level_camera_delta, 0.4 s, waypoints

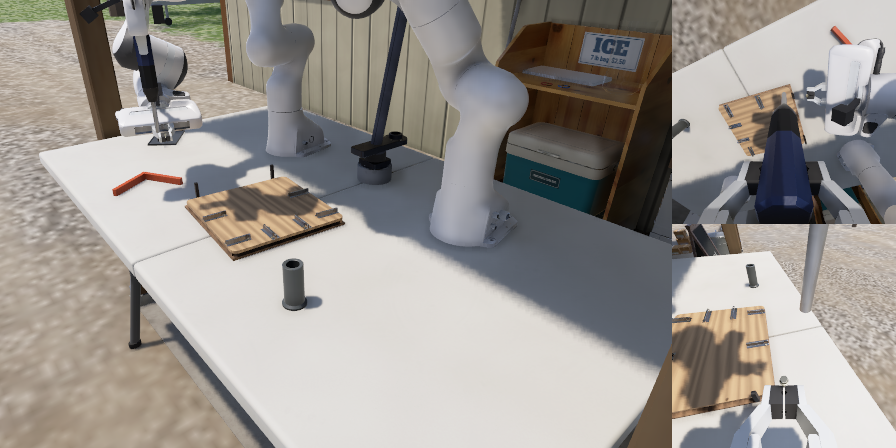R -424 407 1191, 37 38 -85, -92 0 -40, 2. L -413 182 1120, 0 100 1, -30 -1 95, 33. Camera 587, 0 48 88, 100 0 0

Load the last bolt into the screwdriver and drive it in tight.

R504509446486511494498 L498503501500500501467
